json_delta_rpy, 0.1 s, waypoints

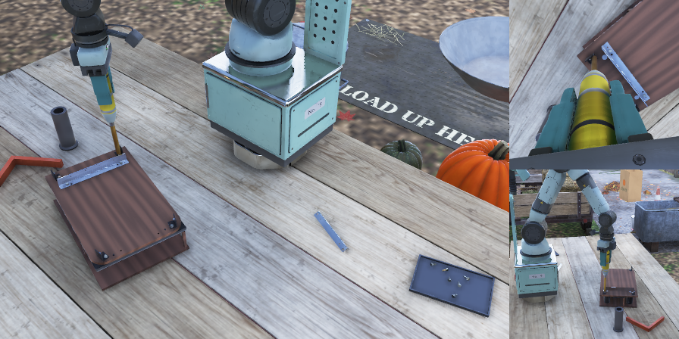R 329 -179 246, -2 1 -100, 69 73 0, 34. Camera 835 708 871, -56 -51 -66, -67 75 -1

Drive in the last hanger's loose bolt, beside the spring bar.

{"arm": {"position": {"x": 0.2, "y": 0.9, "z": 0.3}, "rotation": {"roll": 0.0, "pitch": -0.7, "yaw": -10.0}, "grip": 0.00}}
